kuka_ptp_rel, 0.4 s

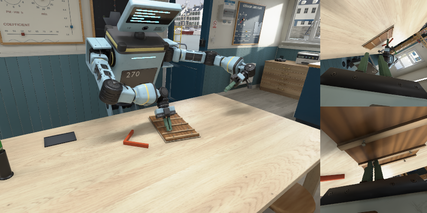R joints 95 14 -102 108 -149 91 -63, 473 -17 799, 58 -8 -81, 26 96 9, 6. L joints 103 69 -85 61 -38 102 25, 466 456 960, -17 -81 -56, 58 -54 60, 28. Torso joints 418. Base. Camera 1241 -632 1321, -76 54 -37, 57 82 3

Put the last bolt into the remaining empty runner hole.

R: PTP_REL {A1 -0.06, A2 -0.17, A3 0.00, A4 -0.29, A5 -0.02, A6 -0.10, A7 -0.05}
R: GRIP(0.2)
